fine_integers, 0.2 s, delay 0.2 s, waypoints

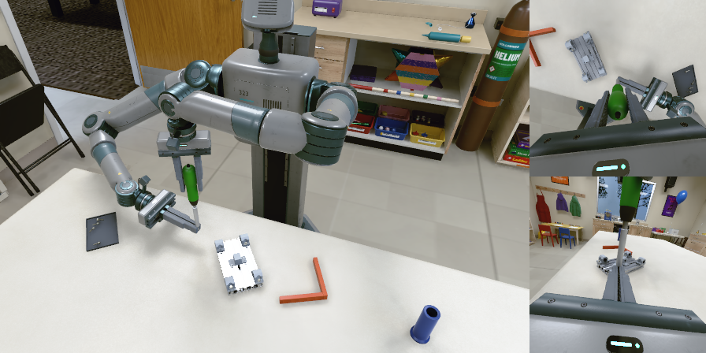R 486 -81 71, 9 98 -16, 100 -9 0, 3. L 487 -71 240, 0 0 -100, 43 -90 0, 36. Base. Camera 1135 379 889, -73 -27 -63, -35 94 1
48628,-8096,7082,-14000,-12776,-11900,276,48693,-7123,24029,30639,6894,-7,3616,0,0,0

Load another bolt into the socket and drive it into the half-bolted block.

48617,-8085,7107,-13973,-12756,-11902,1576,48680,-7131,24079,30583,6860,-31,2648,14,-23,4
